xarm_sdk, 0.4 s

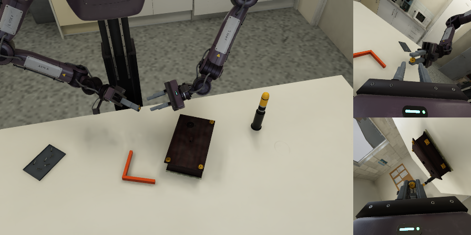R 338 37 193, 61 77 -16, -49 21 -85, 19. L 341 99 207, 0 -97 -26, -86 -13 49, 34. Base. Camera 1161 30 1100, -63 13 -77, 21 98 -1
right.set_servo_cartesian([337.8, 37.4, 192.6, -100.9, 30.6, -44.1])
right.set_gripper_position(148)
left.set_servo_cartesian([341.4, 98.8, 207.4, 118.0, -56.6, -23.8])
left.set_gripper_position(261)
base.move(0.0, 0.0, 0.0)

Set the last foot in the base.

right.set_servo_cartesian([338.2, 58.1, 197.3, -100.8, 31.7, -43.9])
right.set_gripper_position(0)
left.set_servo_cartesian([340.6, 88.8, 204.3, 118.0, -56.6, -23.9])
left.set_gripper_position(263)
base.move(0.1, 0.1, 0.0)
